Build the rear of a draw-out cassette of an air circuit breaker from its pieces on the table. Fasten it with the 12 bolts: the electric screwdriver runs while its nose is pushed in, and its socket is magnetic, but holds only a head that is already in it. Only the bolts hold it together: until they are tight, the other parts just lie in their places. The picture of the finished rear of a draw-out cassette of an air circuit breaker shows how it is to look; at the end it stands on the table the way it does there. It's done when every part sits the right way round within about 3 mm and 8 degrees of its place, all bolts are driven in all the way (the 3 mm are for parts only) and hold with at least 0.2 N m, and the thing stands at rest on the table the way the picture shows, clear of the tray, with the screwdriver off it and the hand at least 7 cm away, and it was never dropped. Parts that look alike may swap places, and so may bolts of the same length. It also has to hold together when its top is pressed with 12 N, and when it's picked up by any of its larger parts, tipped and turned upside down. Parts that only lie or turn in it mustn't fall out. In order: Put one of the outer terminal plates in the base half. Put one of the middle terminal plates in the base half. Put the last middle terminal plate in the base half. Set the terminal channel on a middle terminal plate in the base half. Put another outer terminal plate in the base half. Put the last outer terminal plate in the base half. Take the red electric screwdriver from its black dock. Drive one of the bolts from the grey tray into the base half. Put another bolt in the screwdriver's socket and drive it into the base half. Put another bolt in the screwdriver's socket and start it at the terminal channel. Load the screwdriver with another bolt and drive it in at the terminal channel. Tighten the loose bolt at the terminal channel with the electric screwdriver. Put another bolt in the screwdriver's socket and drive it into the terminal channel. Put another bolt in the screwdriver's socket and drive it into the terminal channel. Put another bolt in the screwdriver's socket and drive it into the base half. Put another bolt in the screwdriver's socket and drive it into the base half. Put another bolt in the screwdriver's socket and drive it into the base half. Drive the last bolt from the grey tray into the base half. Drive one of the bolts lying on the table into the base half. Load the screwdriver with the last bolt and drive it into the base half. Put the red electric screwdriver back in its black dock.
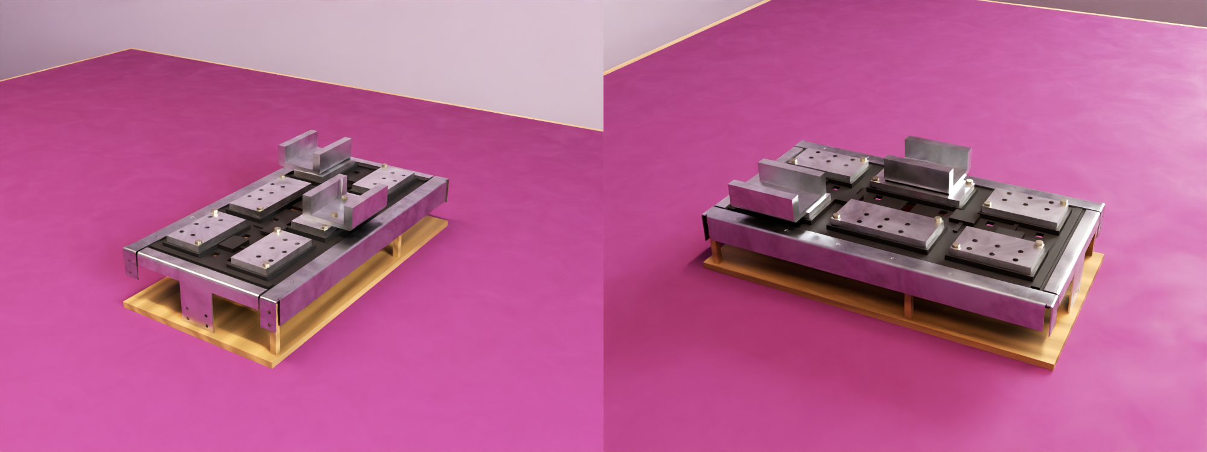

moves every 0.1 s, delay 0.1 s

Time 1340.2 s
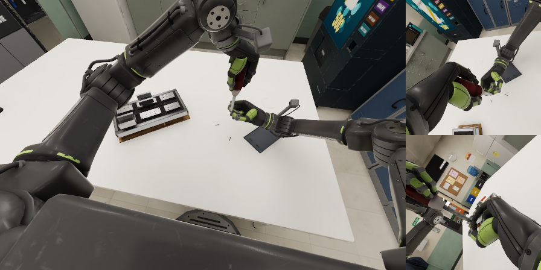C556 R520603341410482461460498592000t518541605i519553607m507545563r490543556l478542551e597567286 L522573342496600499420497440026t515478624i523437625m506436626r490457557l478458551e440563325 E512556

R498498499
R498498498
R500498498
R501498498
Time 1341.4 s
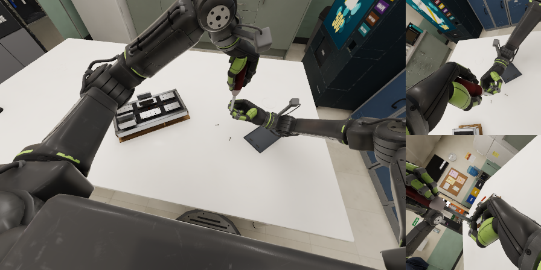C556 R520603341410482461460498592000t518541605i519554607m507545563r490543556l478542551e597566286 L522573342496600500420497440026t515478624i523437625m506436626r490457556l478458551e440563325 E512556

hold
R500498500i501496498
R499499500
R499500500
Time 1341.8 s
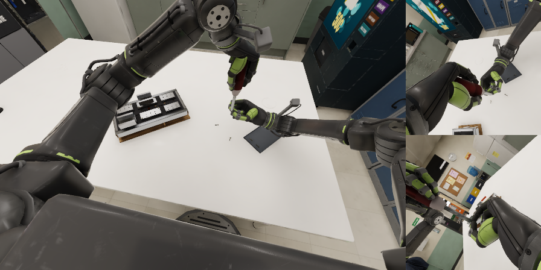C556 R520602341410482461460498592000t517541605i519554607m507545563r490543556l478542551e597566286 L522573342496600499420497440026t515478624i523437625m506436626r490457556l478458551e440563325 E512556

R499502499
R499502499
R500502499
hold
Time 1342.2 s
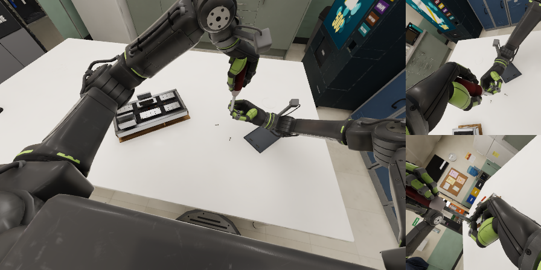C556 R520603342410482461460498592000t518541605i519554607m507545563r490543556l478542551e597567286 L522573342496600499420497440026t515478624i523437625m506436626r490457557l478458551e439563325 E512556

hold
hold
hold
hold
hold
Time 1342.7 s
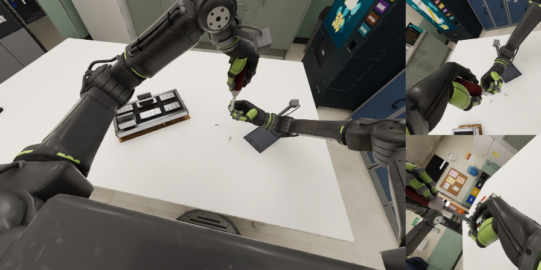C556 R520604342410482461460498592000t518541606i519554608m507545563r490543556l478542551e597567286 L522573342496600499420497440026t515478624i523437625m506436626r490457557l478458551e439563325 E512556

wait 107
Rt501504498
hold
hold
hold
Lt501485496
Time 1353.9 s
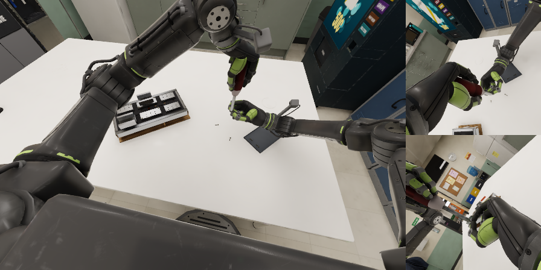C556 R520604342410482461460498592000t518541606i519554608m507545563r490543556l478542551e597567286 L522573342496600499420497440026t515478624i523437625m506436626r490457556l478458551e439563325 E512556

Rt501505497
hold
hold
hold
hold
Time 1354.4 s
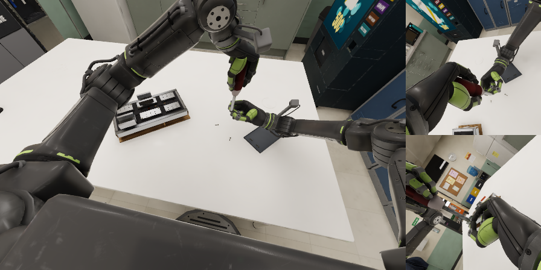C556 R520604342410482461460498592000t518541606i519554608m507545563r490543556l478542551e597567286 L522573342496600500420497440026t515477624i523437625m506436626r490457556l478458551e440563325 E512556

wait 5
Rt500504498
Rt500502499i500498499
Rt500499500i500501500
Rt500497500i500503500
Rt500495500i500505500
Rt500495500i499505500m500499504r500499502l500499501
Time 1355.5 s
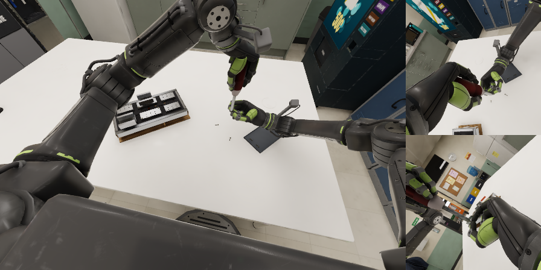C556 R520604342410482461460498592000t518539606i519555608m507545563r490543556l478542551e597567286 L522573342496600500420497440026t515478624i523437625m506436626r490457556l478458551e440563325 E512556

R499499499t499496500i499504500m500499506r500498506l501498505
Rm499500507r500499504l500499504
Rm499500506r500497504l501499503
Rm500500505r500498504l501498503
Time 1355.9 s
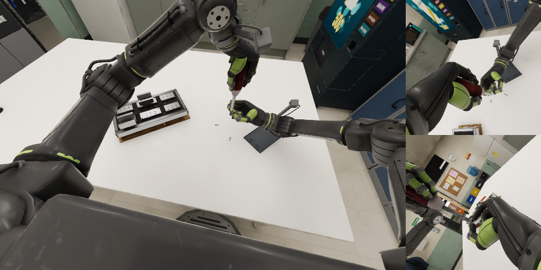C556 R520604342410482461460498592002t518535606i518560608m506544569r490541560l478540555e597567286 L522573342496600499420497440026t515478624i523437625m506436626r490457556l478458551e440563325 E512556

Rt500499501m500500502l501498503
Rm500500502
Rm500500502r500500502
R500500499r500501501l500501501
R501500499t500502500i500498500r500501502l500501502
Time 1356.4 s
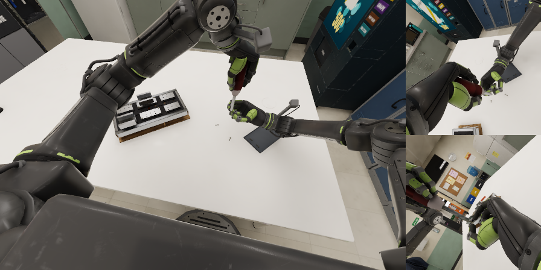C556 R520604342410482461460498592003t517534607i518560608m506543573r490539564l479538558e597567286 L522573342496600499420497440026t515478624i523437625m506436626r490457556l478458551e440563325 E512556

R503499500499500501500t500502499r500501501
R506497501497500502500t500504498i500497499m500500497r500501498l500501499 Lm500507497
R508490501492501507500t501504498i501496498r500500497l501500497 L497496499
R509482501486502513500m500500497r500500497l501501497 L493494499
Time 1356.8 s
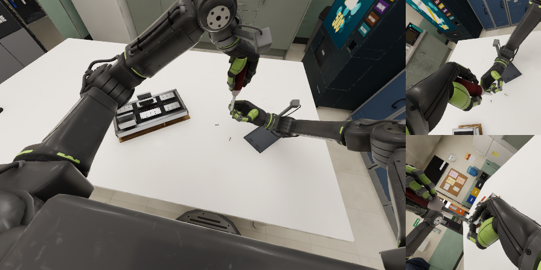C556 R522604342410480461460499592000t517536606i518559608m506543574r490540566l479539559e597568286 L522573342496600499420497440026t515478624i523437625m506436626r490457556l478458551e440563325 E512556

R507478499480502520500t500502499m500500497r500500497l501501497 L483494501
R505477498474502525500m500500497r500500497 L471495503
R504481496470501529500t500502500i500499500m500500497l500500498 L459498505500501500500
R504484495470500532500i500498500m500500497r500500497l500500498e506514491 L452500506
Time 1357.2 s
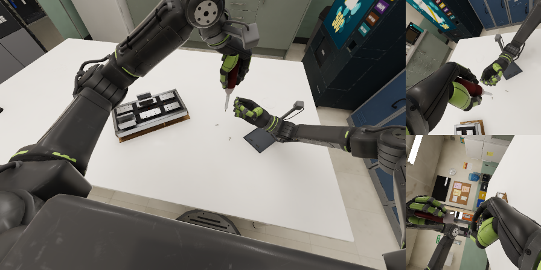C556 R525594343419447474461515591000t518539604i519555606m507543569r490541561l479540555e600570282 L515572343496600500420497440026t515478624i523437625m506436625r490457556l478458551e433564324 E512556

R503488494470499533500t500502500m500500497l500500498 L449501506500501500500
R502490494471498534500t499497502i499502502m500500503r500500502l500499502 L449501506500502500500
R502492493473497535500 L450502507
R502493493474497536500 L450503508
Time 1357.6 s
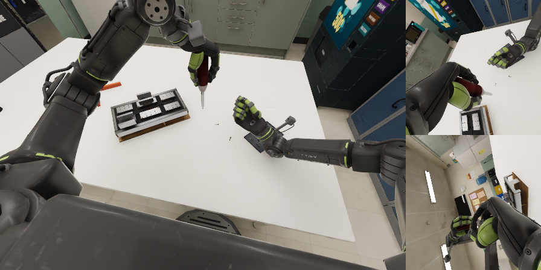C556 R529586342456410507448532579000t518540605i519554606m507543567r490540559l479540554e603575278 L495572346497600500419497441026t515478624i523437625m506436625r490457556l478458551e416566320 E512556

R502494493475496537500i500501500m500500502r500500502l500500502e496516494 L450503507500501500500e460501477
R502494493477496538500t500499500i500501500m500500502r500500502l500500502 L451503507
R502495493479497538500m500500502r500500502 L451503508500501501500
R504497493480497539500i500501500m500500502r500500502l500500502e494518495 L451505508
